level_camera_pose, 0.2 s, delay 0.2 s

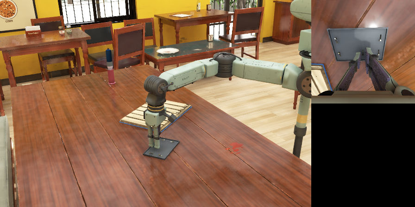R -32 657 1148, -5 100 3, -47 0 -88, 11. Base. Camera 690, -2 39 92, 100 5 0
R492664537495600503453500412011 B500500500

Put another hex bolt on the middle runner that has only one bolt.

R493667537495600503453500412012
